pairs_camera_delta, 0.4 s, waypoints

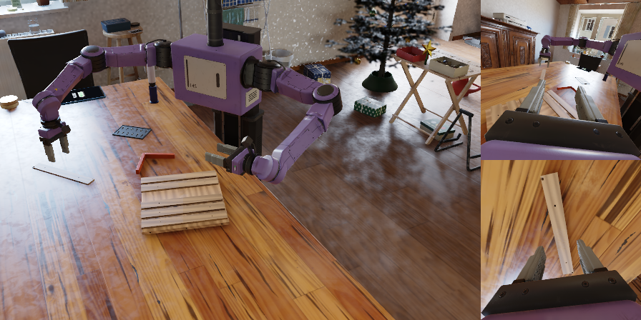R -686 -22 1767, 0 85 52, -42 47 -77, 62. L -83 -25 1523, -86 -27 45, 52 -44 73, 59. Base. Camera 987, 0 -86 -52

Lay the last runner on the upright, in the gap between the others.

R: position x=-24 y=+36 z=+36 grip=-4 | base forward=+0 left=+0 turn_left=+0.0
